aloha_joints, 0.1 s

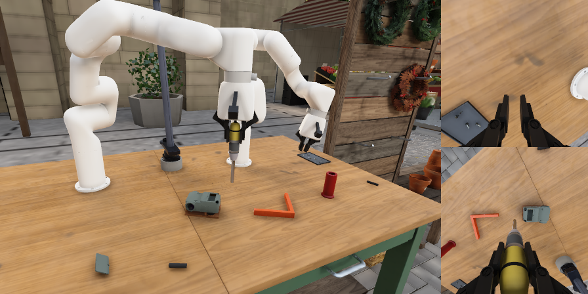R joints 35 19 16 84 -6 77 83, 442 95 279, 0 0 -100, -53 -85 0, 31. L joints -111 -14 49 146 18 60 -101, 223 588 111, -4 -27 -96, -43 -87 26, 17. Camera 1054 -230 480, -86 39 -33, 41 91 3
[-1.935, -0.252, 0.857, 2.548, 0.318, 1.052, -1.761, 0.19, 0.608, 0.339, 0.285, 1.472, -0.098, 1.344, 1.453, 0.35]

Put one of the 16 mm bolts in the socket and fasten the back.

[-2.024, -0.188, 0.873, 2.563, 0.233, 0.865, -1.763, 0.18, 0.609, 0.340, 0.285, 1.469, -0.098, 1.348, 1.454, 0.01]
